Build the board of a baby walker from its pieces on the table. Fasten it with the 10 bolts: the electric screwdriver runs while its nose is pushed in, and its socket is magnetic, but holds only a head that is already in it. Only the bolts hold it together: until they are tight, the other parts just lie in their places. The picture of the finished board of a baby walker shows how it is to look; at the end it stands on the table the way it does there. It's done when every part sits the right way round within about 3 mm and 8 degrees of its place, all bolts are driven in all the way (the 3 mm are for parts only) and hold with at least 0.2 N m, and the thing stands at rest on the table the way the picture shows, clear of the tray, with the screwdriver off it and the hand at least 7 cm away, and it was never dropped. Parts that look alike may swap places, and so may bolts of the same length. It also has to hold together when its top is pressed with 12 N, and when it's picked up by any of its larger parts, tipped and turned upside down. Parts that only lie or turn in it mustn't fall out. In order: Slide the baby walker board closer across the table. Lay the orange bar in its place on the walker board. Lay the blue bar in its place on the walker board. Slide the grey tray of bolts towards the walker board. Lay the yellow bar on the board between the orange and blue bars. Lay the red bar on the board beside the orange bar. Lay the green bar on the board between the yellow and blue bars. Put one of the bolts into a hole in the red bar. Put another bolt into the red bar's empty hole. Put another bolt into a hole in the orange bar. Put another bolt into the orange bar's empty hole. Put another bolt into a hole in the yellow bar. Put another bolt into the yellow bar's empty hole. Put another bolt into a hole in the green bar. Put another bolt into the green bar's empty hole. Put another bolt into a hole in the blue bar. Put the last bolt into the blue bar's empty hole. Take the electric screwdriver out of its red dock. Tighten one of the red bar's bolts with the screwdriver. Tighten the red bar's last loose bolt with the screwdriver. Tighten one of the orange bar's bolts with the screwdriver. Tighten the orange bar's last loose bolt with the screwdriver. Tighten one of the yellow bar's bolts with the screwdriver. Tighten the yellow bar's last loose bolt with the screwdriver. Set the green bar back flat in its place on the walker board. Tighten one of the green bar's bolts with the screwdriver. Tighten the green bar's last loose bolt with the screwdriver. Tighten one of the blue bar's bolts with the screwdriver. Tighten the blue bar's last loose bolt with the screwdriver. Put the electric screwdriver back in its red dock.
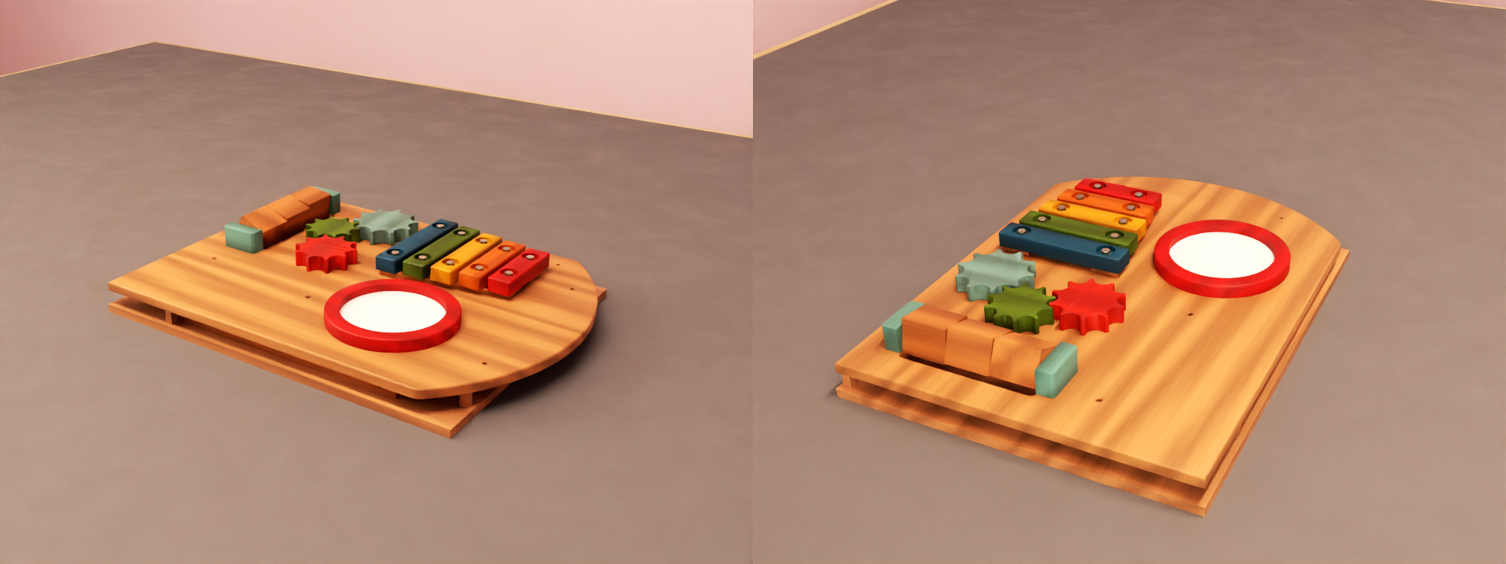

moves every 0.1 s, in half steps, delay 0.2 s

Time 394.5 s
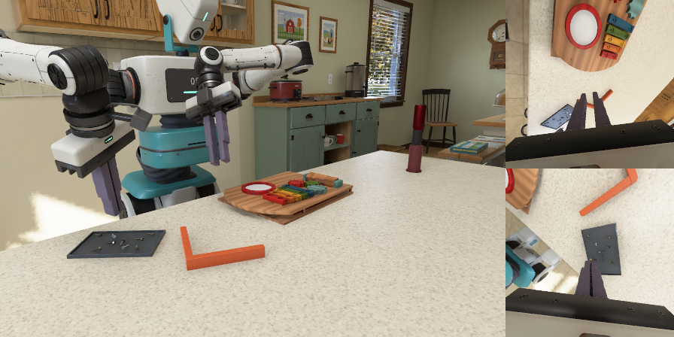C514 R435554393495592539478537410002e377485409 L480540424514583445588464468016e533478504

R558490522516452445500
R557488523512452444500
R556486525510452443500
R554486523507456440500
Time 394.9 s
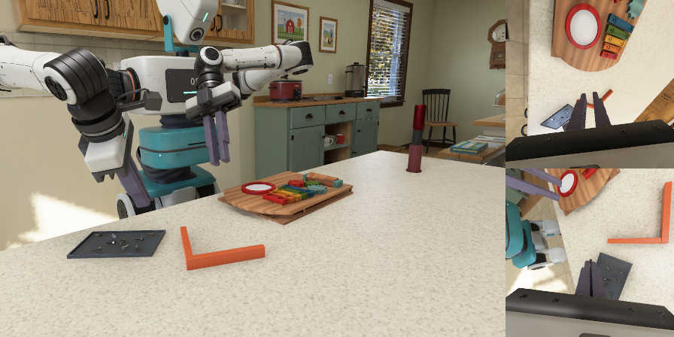C514 R450551399515583554536546419002e380489408 L480540424514583445588464468016e533478504

R555486522506458439500
R554484521503460439500
R554486521502462438500
R554486521499464435500
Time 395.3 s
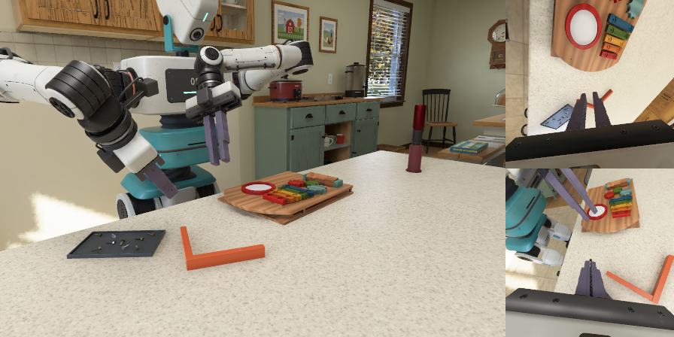C514 R460548403529571564573527437002e383495407 L480540424514583445588464468016e533478504

R554486523497468434500
R556492536496474438500e508526499
R557502550495480448500
R549510553496486468500
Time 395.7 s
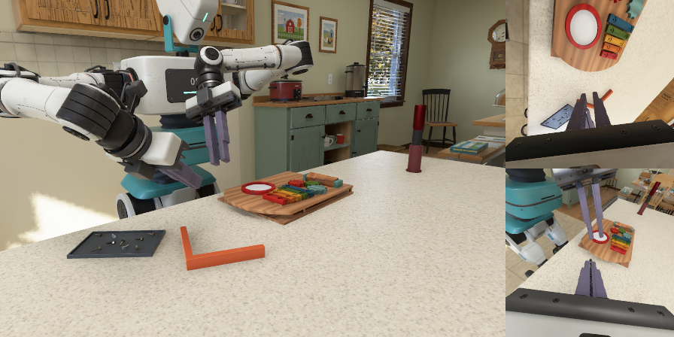C514 R474545410543553573590480461002e386502406 L480540424514583445588464468016e533478504

R534516549499494486500
R521512537
R511506523
R505502510
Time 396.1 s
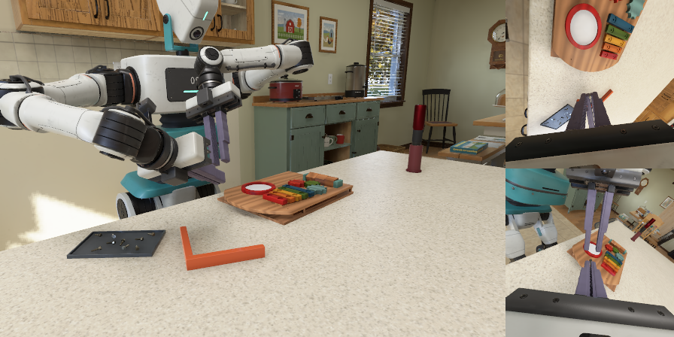C514 R482548420546547575588466467002e387505407 L480540424514583445588464468016e533478503

R500502503
hold
hold
hold
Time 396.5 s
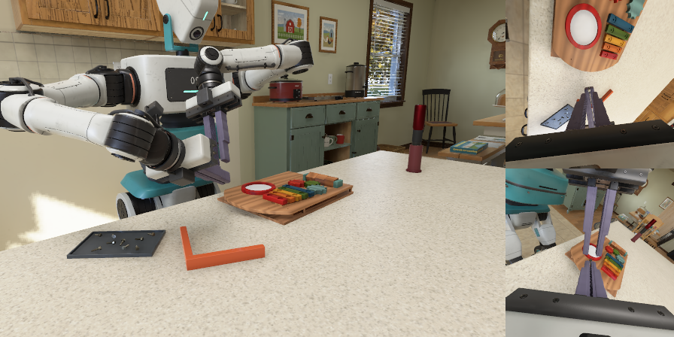C514 R483548422546547575588466467002e386506407 L480540424514583445588464468016e533478503

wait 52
L501502498500500500497
L501508496500500500507
L504514493500500500505
L504516493
L504516493
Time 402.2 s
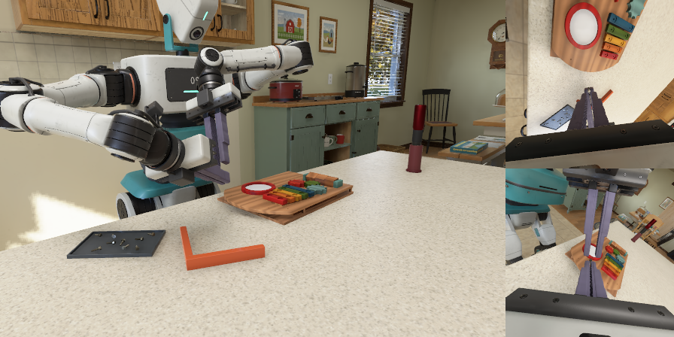C514 R483548422546547575588466467002e386506407 L481541423514583445588464468013e533479503

L501512493
L500508494
hold
hold
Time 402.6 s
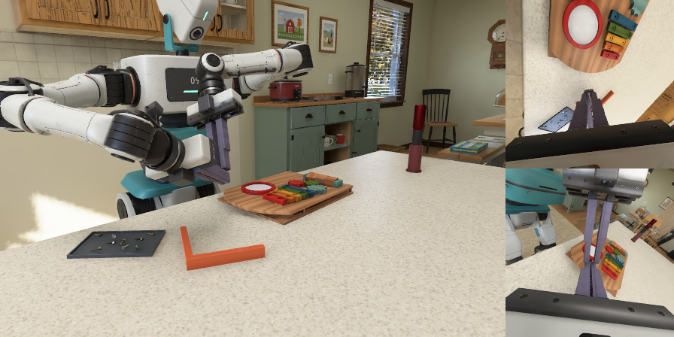C514 R483548422546547575588466467002e386506407 L481544421514583445588464468011e533481503

L500500500500500500497
hold
L500500500500500500497
hold
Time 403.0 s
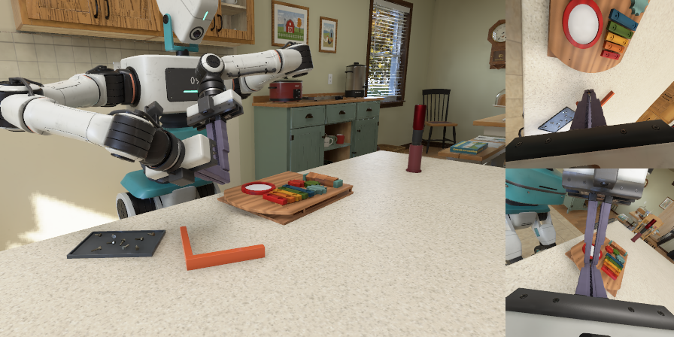C514 R483548422547547575588466467002e386506407 L481544421514583445588464468006e533481502

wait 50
R500500500498500499514
R500500500498500499508
hold
hold
